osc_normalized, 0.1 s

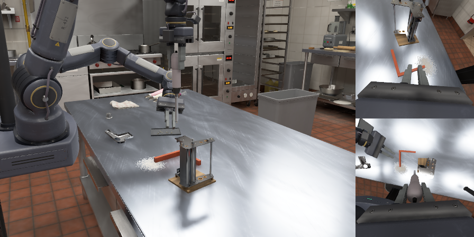R 488 -224 393, 0 0 -100, 32 -95 0, 35. L 538 -67 130, -31 -66 -68, -95 27 17, 15. Base. Camera 33 -1149 529, 42 86 -30, 89 -45 0

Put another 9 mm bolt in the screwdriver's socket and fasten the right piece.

[-0.007, -0.050, -0.039, 0.005, 0.004, 0.000, 1.00, 0.028, 0.074, -0.020, 0.078, 0.003, 0.076, 0.79, 0.000, 0.000, 0.000]
